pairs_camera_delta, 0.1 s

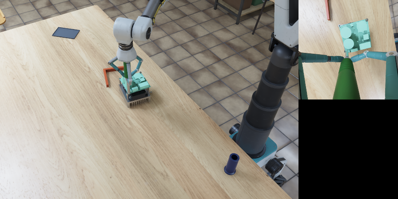R -93 -84 1437, 2 66 75, 95 23 -22, 21, tips 0 -19 165, 13 6 165, -17 7 166. Base. Camera 1141, 1 -69 -72

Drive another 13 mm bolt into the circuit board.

position x=+0 y=-1 z=+0 rotation rx=+0.2 ry=+0.0 rz=+0.0 grip=-15 thumb thumb_x=+0 thumb_y=+17 thumb_z=-9 index index_x=-14 index_y=-9 index_z=-12 middle middle_x=+22 middle_y=-15 middle_z=-16 | base forward=+0 left=+0 turn_left=+0.0
